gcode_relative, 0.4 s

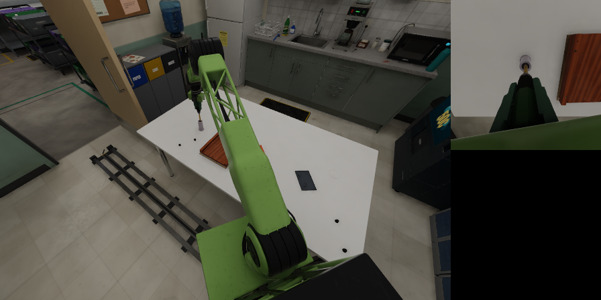R 1071 22 209, 0 0 -100, -65 -76 0, 27. Base. Head -19 50. Camera 13 169 964, 61 -21 -77, -33 -94 0

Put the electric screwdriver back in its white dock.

G91 G1 X0.4 Y1.1 Z-42.0 A0.0 B0.0 C0.5 S0.0
